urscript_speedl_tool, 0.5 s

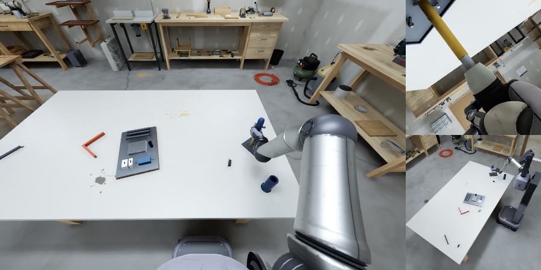R 313 536 502, 73 7 68, -68 18 71, 0, tips 14 54 98, 17 60 104, 4 32 102, -10 48 102. Base. Head 0 50. Camera 1435, 0 76 65, 100 0 0

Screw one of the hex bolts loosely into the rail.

speedl(in_tool([-0.006, 0.032, -0.003, -0.68, -0.12, -0.04]), a=5)
rq_move(255)
set_thumb([0.000, 0.000, 0.000])
set_index([0.000, 0.000, 0.000])
set_middle([0.000, 0.000, 0.000])
set_ring([0.000, 0.000, 0.000])
set_base([0.000, 0.000, 0.000])
set_head([0.00, 0.00])
